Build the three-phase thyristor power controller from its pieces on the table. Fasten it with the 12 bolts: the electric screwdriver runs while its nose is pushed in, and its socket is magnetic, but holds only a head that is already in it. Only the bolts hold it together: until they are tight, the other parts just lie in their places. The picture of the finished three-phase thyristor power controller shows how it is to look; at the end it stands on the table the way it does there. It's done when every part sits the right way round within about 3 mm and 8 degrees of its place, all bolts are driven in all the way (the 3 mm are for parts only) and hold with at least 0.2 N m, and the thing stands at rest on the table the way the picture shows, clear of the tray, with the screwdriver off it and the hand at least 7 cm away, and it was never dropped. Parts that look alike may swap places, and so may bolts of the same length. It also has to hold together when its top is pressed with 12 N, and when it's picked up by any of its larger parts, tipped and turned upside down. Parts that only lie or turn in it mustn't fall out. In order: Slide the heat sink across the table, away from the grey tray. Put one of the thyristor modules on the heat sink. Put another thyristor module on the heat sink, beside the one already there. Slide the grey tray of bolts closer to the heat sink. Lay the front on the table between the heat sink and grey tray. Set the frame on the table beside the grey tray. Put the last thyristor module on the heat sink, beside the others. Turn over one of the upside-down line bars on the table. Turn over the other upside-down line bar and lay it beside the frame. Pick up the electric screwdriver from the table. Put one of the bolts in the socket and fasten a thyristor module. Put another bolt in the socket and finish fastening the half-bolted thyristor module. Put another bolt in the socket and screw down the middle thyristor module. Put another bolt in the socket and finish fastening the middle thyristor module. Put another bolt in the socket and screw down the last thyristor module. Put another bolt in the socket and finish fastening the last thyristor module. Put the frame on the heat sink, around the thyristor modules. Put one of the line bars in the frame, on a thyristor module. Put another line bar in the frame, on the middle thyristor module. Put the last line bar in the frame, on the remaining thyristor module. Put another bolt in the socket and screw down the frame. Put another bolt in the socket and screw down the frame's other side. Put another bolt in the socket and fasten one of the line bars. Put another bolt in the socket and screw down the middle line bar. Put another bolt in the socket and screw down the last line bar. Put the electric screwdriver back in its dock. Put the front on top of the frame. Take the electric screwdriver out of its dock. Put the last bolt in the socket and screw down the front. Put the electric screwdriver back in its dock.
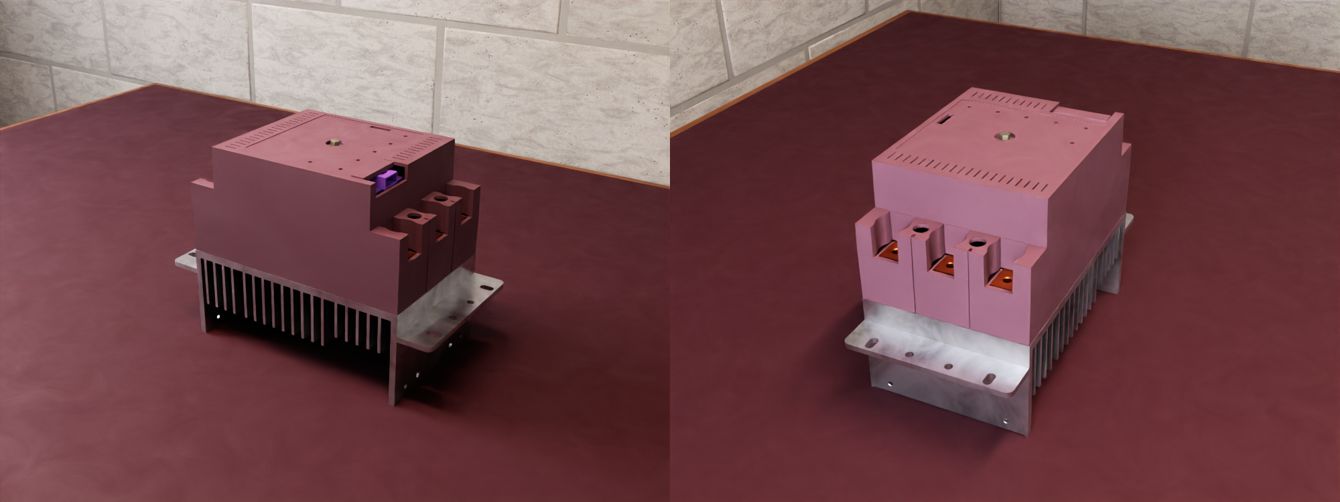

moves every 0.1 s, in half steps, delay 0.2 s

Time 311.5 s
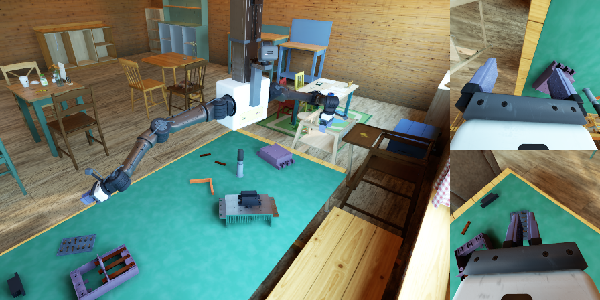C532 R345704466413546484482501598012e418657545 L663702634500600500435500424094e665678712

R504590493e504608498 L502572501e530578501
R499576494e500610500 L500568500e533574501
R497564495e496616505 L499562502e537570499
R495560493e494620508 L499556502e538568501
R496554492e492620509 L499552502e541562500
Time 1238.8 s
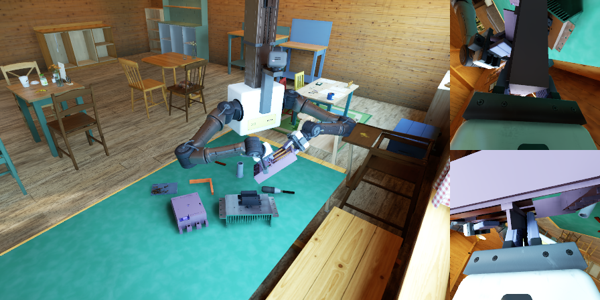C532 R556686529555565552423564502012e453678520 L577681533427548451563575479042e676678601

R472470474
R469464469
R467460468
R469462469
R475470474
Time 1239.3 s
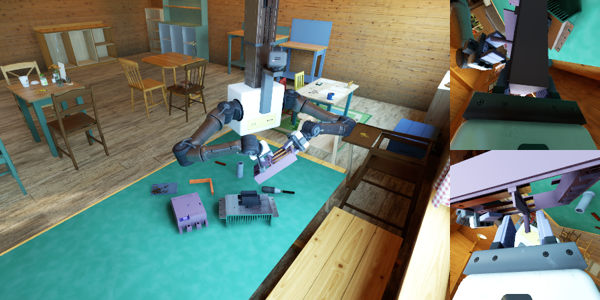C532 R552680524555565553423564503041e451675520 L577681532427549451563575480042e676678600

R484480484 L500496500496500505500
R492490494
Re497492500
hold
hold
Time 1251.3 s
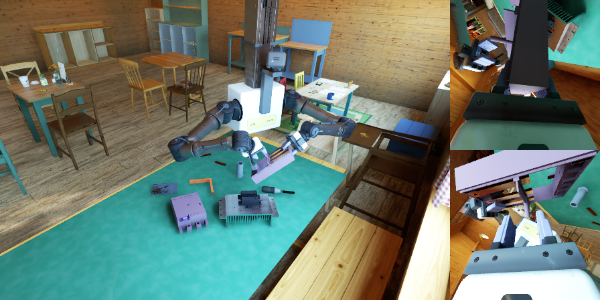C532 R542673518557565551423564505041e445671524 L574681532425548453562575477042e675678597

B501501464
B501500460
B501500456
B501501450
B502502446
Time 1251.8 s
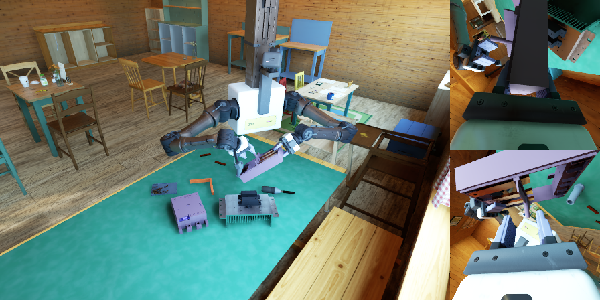C532 R529673519562565544424564514041e433671536 L563681529421548462559575470042e670678582

B502501442
B502501438
B502502434
B503502431
B503502428
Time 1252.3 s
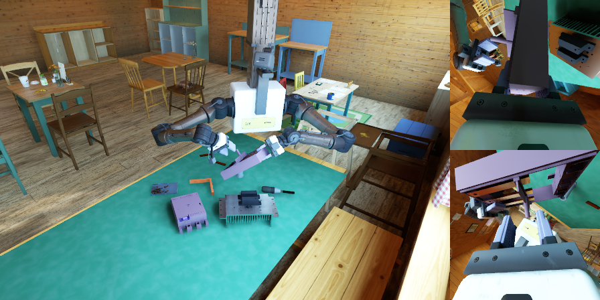C532 R504672525571565529429564530041e417671560 L539681527414548481551575458042e658678557

B502503425
B502503422
B503503420
B503504418
B502504415
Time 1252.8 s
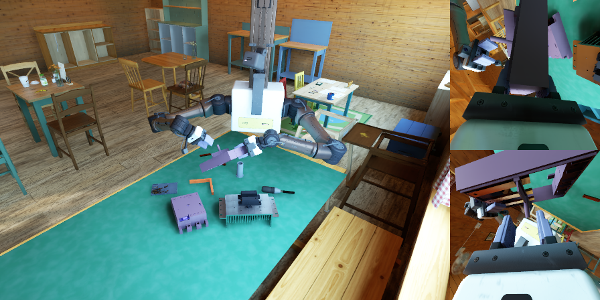C532 R478673539576565509440564548041e403671596 L512681532412548505538575446042e635678529

B502504414
B502505412
B502505411
B502505411
B501505411
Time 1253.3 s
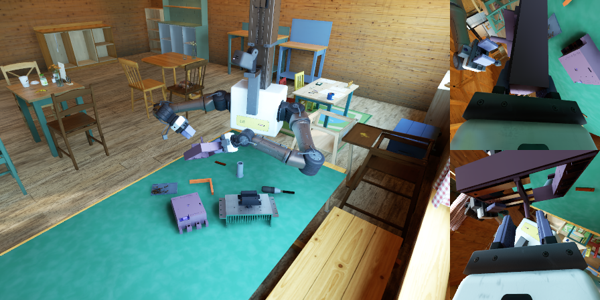C532 R454673564575565485458564564041e400671641 L484681547418548532519575436042e601678506

L500496500500500503500 B500505410
B500505410
B500506411
B500506412
B500505413
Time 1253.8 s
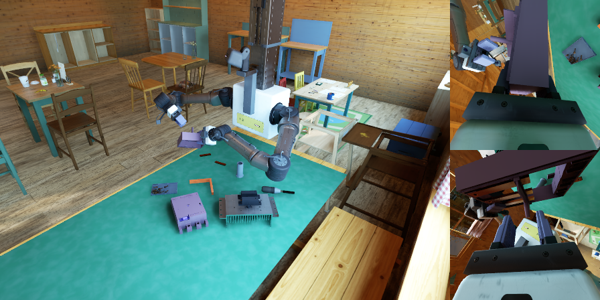C532 R441673594567565464479564574041e414671687 L464681568431548554500574433042e560678495

B499504414
B499504416
B499504418
B498504420
B498504424
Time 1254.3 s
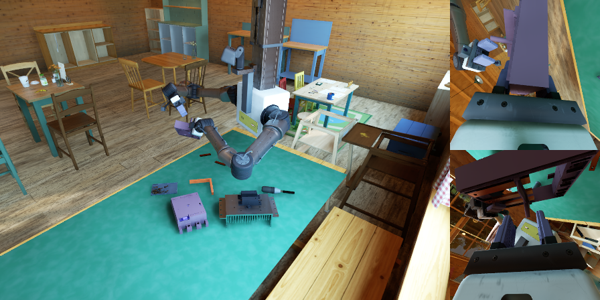C532 R437673632551565443505564577041e440671726 L451681600453548574477574437042e519678498

B498504426
B498503429
B499502432
B499502436
B498502440
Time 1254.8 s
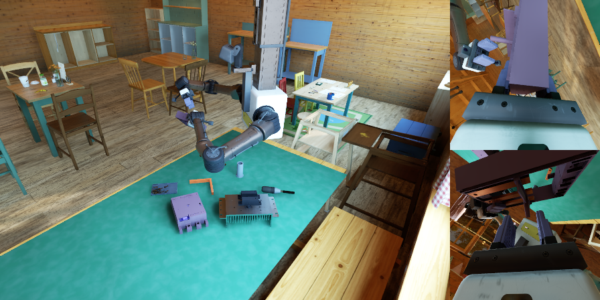C532 R444673662533565431526564573041e474671752 L449681628475548584461574446042e486678511

B498502444
L501498498504500498500 B499501448
B499501452
B499501456
B499501461
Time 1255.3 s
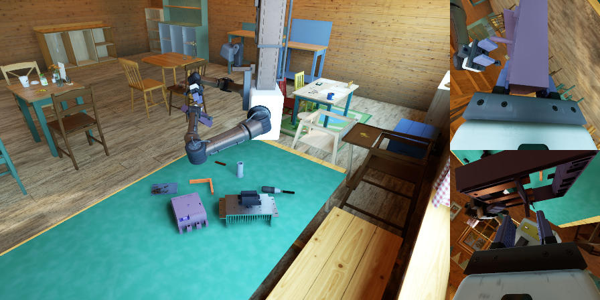C532 R454673682520565426539564566041e503671766 L452681647492548587452575454042e464678528

B499500467
B499500472
L500496500 B500501476
B500501481
B500500487
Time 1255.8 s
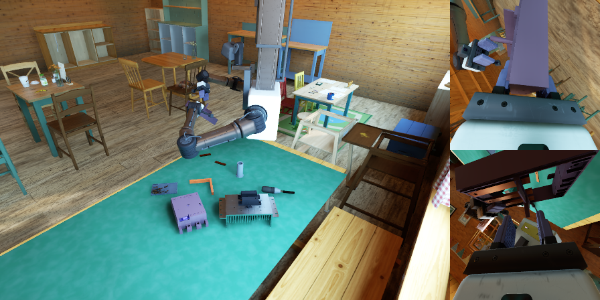C532 R464673697509565424548564560041e523671772 L456681662505548588446575462042e452678541

B500500492
hold
hold
hold
hold
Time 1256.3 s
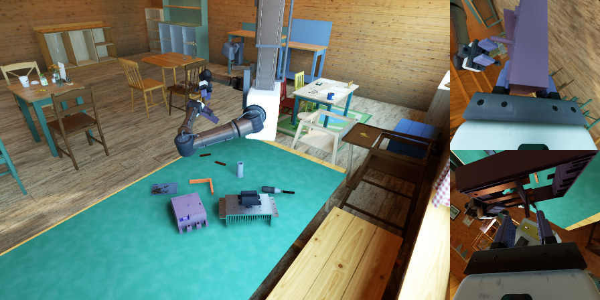C532 R466673700506565424550564558041e530671773 L458681665508548587444575464042e448678546

hold
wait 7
L498498499
hold
hold
hold
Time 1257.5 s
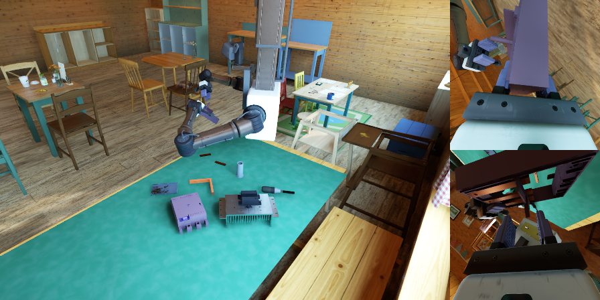C532 R466673699506565424550564558041e530671773 L458681665508548587444575464042e448678545

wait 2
R498500499
hold
L500496497
L499488486
L497478469
L495468449
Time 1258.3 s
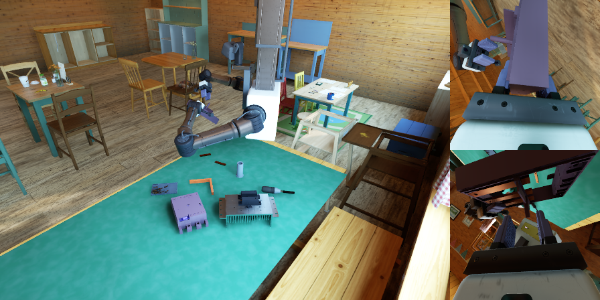C532 R466673699506565424550564558041e529671773 L457681665508548587444575464042e449678545

L492460434
L493460427501498498500
L492464426501494496500
L492474418496488489500
L494482407490482484500
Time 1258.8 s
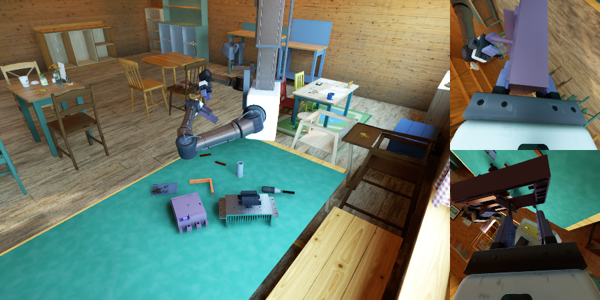C532 R466673699506565424550564558041e530671773 L456674651508549587445575463042e452673532

R500500500 L495490397485474480500
L494496391484470479500e560464412
Re500500500 L494500388484468476500
L494502388484468476500
L494502391487466479500
